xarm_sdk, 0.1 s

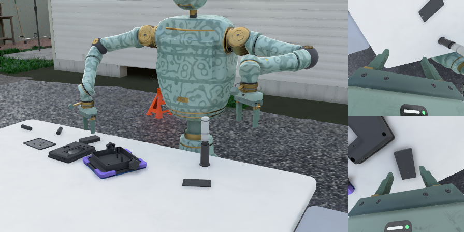R 287 -474 68, 1 0 -100, -38 -93 0, 70. L 352 397 264, 0 -1 -100, -50 -87 1, 87. Base. Camera 1790 910 742, -83 -48 -29, -50 86 -1
right.set_servo_cartesian([287.2, -473.9, 67.6, -179.9, -0.3, -22.3])
right.set_gripper_position(541)
left.set_servo_cartesian([352.5, 396.9, 264.0, 179.7, -0.2, -29.9])
left.set_gripper_position(669)
base.move(0.0, 0.0, 0.0)

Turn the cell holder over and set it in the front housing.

right.set_servo_cartesian([287.5, -473.8, 61.5, -180.2, 0.0, -22.4])
right.set_gripper_position(564)
left.set_servo_cartesian([352.7, 396.9, 263.9, 179.7, -0.2, -29.9])
base.move(0.0, 0.1, 0.0)
